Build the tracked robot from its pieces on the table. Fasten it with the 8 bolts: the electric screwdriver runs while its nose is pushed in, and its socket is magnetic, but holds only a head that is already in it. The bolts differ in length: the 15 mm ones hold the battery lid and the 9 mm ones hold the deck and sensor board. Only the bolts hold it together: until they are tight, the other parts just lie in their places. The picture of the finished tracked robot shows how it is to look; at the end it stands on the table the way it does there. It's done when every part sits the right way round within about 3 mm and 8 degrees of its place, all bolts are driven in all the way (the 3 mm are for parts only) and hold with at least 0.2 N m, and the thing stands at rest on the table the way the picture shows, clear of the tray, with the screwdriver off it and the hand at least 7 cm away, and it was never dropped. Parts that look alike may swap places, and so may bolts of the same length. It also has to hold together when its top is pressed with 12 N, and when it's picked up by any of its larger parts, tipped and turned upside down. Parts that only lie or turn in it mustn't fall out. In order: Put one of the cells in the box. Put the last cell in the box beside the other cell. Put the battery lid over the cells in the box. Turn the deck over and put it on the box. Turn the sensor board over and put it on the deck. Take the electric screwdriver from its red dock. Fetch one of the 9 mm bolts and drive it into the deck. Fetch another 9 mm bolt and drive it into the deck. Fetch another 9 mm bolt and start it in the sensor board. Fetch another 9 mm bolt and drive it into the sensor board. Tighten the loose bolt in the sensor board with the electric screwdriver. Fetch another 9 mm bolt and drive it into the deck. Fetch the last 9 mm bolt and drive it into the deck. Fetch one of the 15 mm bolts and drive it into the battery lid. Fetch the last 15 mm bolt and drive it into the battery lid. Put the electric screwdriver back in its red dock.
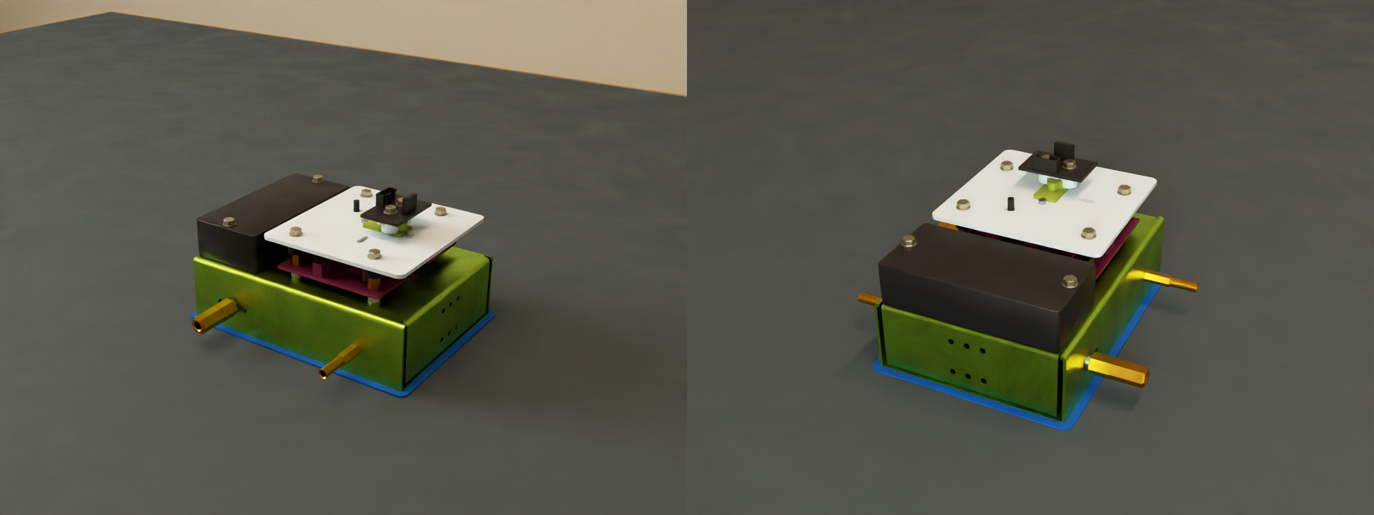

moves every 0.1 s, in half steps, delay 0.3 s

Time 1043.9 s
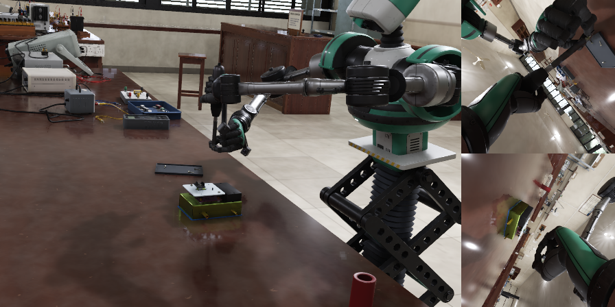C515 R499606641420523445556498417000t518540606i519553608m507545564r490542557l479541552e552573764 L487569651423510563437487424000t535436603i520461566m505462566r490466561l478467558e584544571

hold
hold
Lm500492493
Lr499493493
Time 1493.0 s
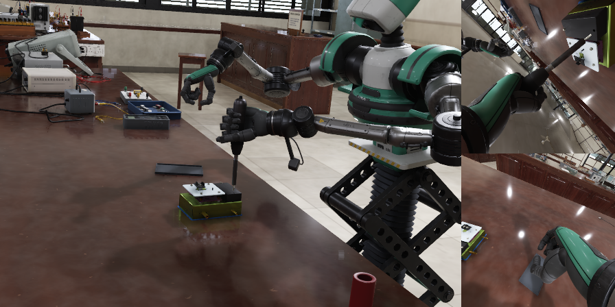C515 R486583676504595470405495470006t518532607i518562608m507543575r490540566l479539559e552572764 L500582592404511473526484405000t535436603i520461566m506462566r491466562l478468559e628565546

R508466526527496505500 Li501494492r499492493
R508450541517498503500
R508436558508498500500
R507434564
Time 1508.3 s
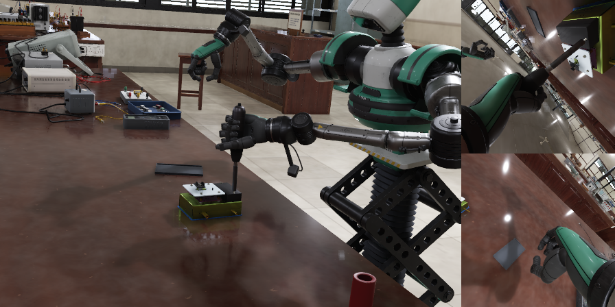C515 R488568695500600500407500465006t518532607i518562608m507543575r490540566l479539559e550561767 L500588593405512472526484405000t535436603i520461566m506462566r490467562l478468559e627567547

hold
L497508500
L499508501
Lm499492494
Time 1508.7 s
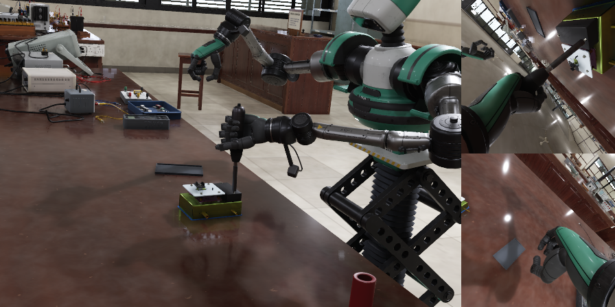C515 R488568695500600500407500465006t518532607i518562608m507543575r490540566l479539559e550561767 L500588593405512472526484405000t535436603i520461566m506462566r491466562l478468559e627567547

L499508499
hold
L499510499i500493492
hold
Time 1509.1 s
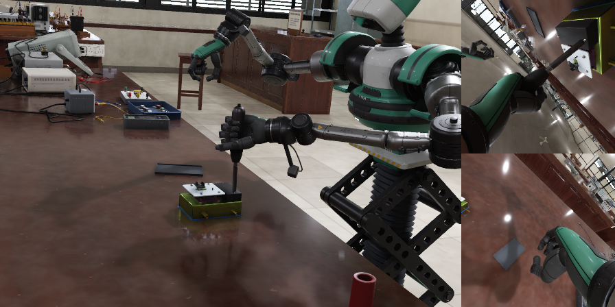C515 R489568695500600500407500465006t518532607i518562608m507543575r490540566l479539559e550561767 L500588593405512472526484405000t535436603i520461566m505462566r491466562l478468559e627567547

L499508501
hold
hold
Lr499492492
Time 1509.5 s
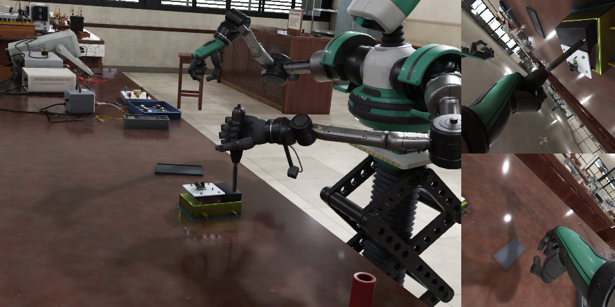C515 R489568695500600500407500465006t518532607i518562608m507543575r490540566l479539559e550561767 L500588592405512472526484405000t535436603i520461566m505462566r491466562l478468559e627567547

L499508499
hold
hold
L497508500m500492493
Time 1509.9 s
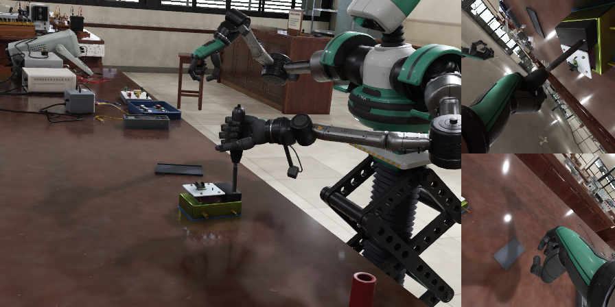C515 R489568695500600500407500465006t518532607i518562608m507543575r490540566l479539559e550561767 L500588593405512472526484405000t535436603i520461566m505462566r491466562l478468559e627567547

hold
Li501493492
L500508500
hold
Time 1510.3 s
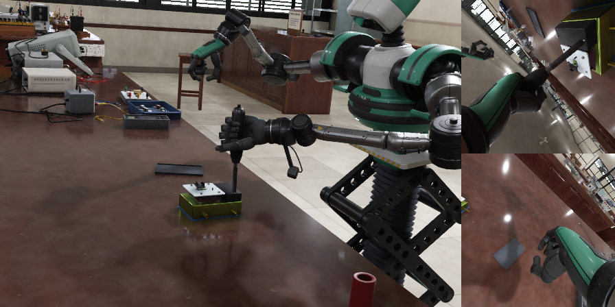C515 R489568695500600500407500465006t518532607i518562608m507543575r490540566l479539559e550561767 L500588593405512472526484405000t535436603i520461566m505462566r491467562l478468559e627567547

hold
L497508500r499492493
Lm500492494
hold
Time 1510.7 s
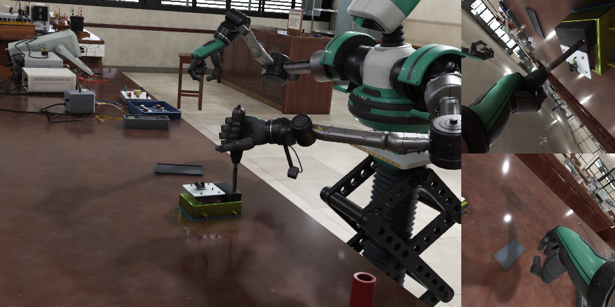C515 R489568695500600500407500465006t518532607i518562608m507543575r490540566l479539559e550561767 L500589593405512472526484405000t535436603i520461566m505463566r491467562l478468559e627568547

L499508499
hold
hold
L499508501
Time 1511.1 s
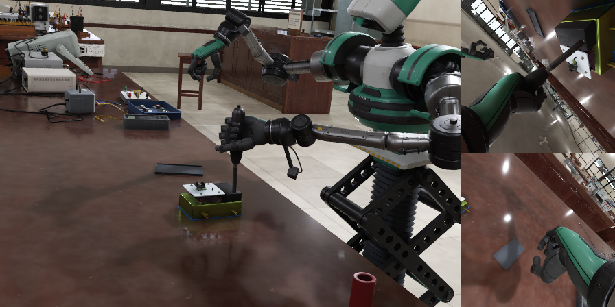C515 R489567695500600500407500465006t518532607i518562608m507543575r490540566l479539559e550561767 L500589593405512472526484405000t535436603i520461566m505462566r491467562l478468559e627568547

hold
hold
L497508500
hold
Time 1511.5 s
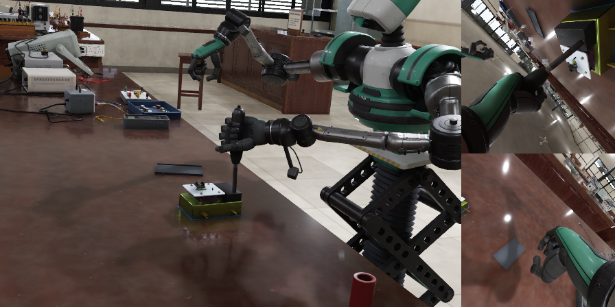C515 R489567695500600500407500465006t518532607i518562608m507543575r490540566l479539559e550561767 L500589593405512472526484405000t535436603i520461566m505462566r491467562l478468559e627568547

hold
L500508500
hold
hold
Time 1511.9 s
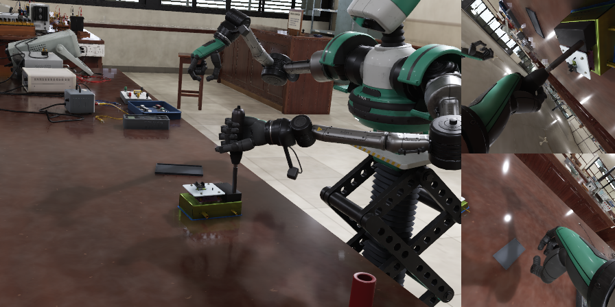C515 R489567695500600500407500465006t518532607i518562608m507543575r490540566l479539559e550561767 L500589593405512472526484405000t535436603i520461566m505462566r491467562l478468559e627568547

L497508500
hold
hold
hold
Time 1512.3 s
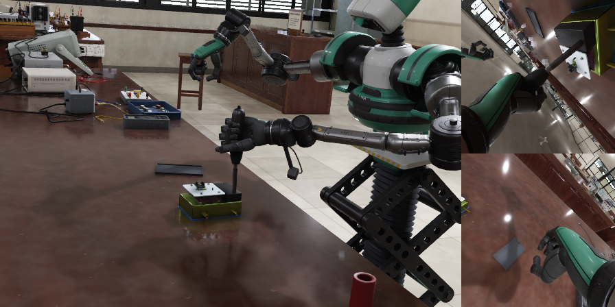C515 R489568695500600500407500465006t518532607i518562608m507543575r490540566l479539559e550561767 L500589593405512472526484405000t535436603i520461566m505462566r491467562l478468559e627568547

hold
L499510501
hold
hold
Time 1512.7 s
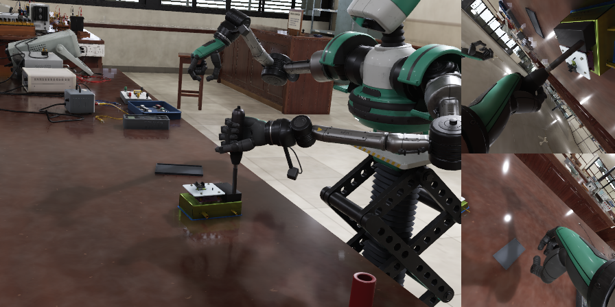C515 R489567695500600500407500465006t518532607i518562608m507543575r490540566l479539559e550561767 L500589592405512472526484405000t535436603i520461566m505463566r491467562l478468559e627568547

hold
hold
hold
hold
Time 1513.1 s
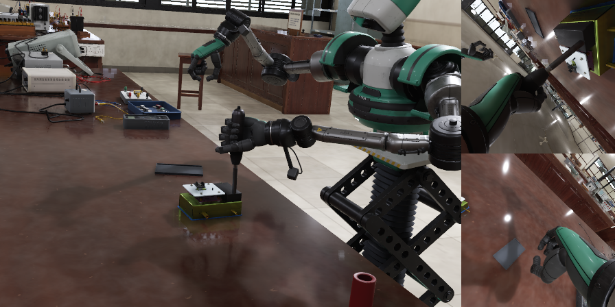C515 R489567695500600500407500465006t518532607i518562608m507543575r490540566l479539559e550561767 L500589593405512472526484405000t535436603i520461566m505463566r491467562l478468559e627568547

Le500502500
L500506500
L500500500
L501494501
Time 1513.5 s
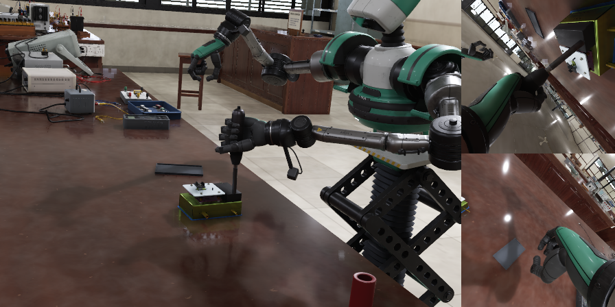C515 R489567695500600500407500465006t518532607i518562608m507543575r490540566l479539559e550561767 L500589593405512472526484405000t535436603i520461566m505463566r491467562l478468559e627567547

L501488501
L501482501
L501474501
L501474501
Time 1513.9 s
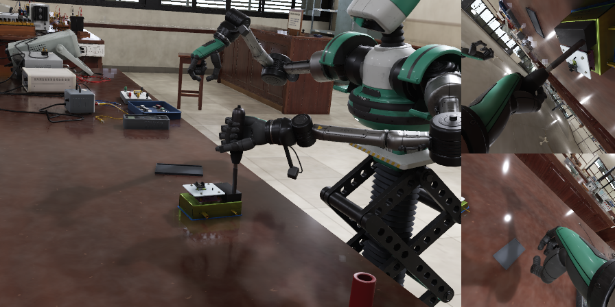C515 R488568695500600500407500465006t518532607i518562608m507543575r490540566l479539559e550562767 L501588593405512472526484405000t535436603i520461566m505462566r491467562l478468559e627566546

L501486501
hold
hold
hold
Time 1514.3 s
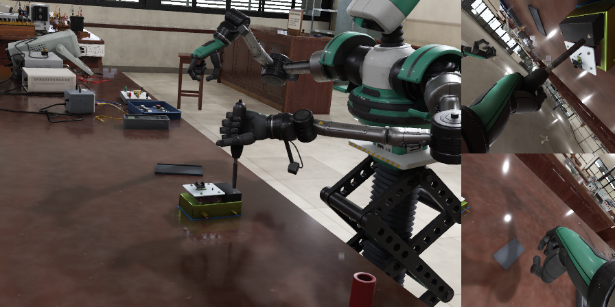C515 R488567695500600500407500465006t518532607i518562608m507543575r490540566l479539559e550561767 L501584593405511472526484405000t535436603i520461566m506462566r491467562l478468559e627564546

hold
hold
hold
hold
hold
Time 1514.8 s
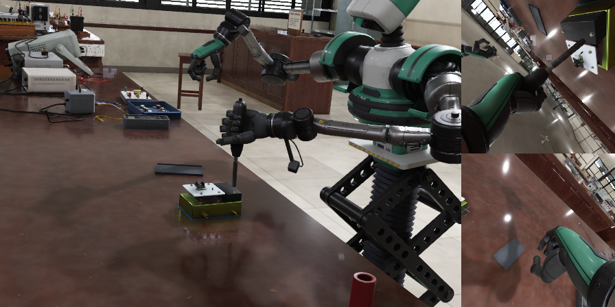C515 R488568695500600500407501465006t518532607i518562608m507543575r490540566l479539559e550561767 L500584593405511472526485405000t535436603i520461566m506462566r491467562l478468559e627564546

hold
hold
Li500493492
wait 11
Lm500493493
L501486501
L503468500
L501458499
L501458499i501494492
L503468500
hold
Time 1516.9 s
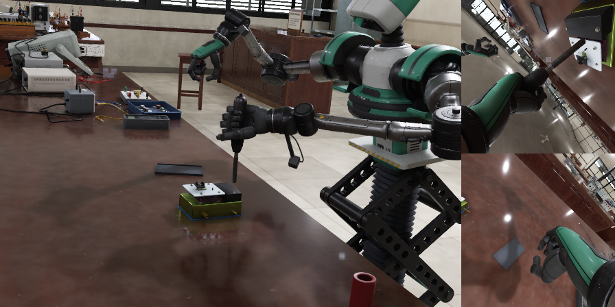C515 R488568695500600500407501465006t518532607i518562608m507543575r490540566l479539559e550561767 L501579592405510472526485405000t535436603i520461566m506463566r491467562l478468559e627560545

hold
L500498500
hold
Li500494492
